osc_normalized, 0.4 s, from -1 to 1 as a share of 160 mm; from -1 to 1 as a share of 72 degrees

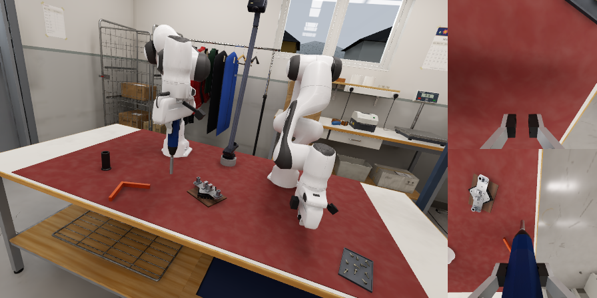R 615 -60 359, 0 0 -100, 100 -1 0, 34. L 525 434 96, -1 0 -100, 98 19 -1, 15. Camera 1262 304 576, -90 -25 -35, -31 94 13

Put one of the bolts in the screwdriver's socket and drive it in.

[0.012, 0.077, 0.007, 0.000, -0.001, 0.007, 0.40, 0.126, 0.559, -0.050, -0.003, -0.003, -0.191, 0.62]
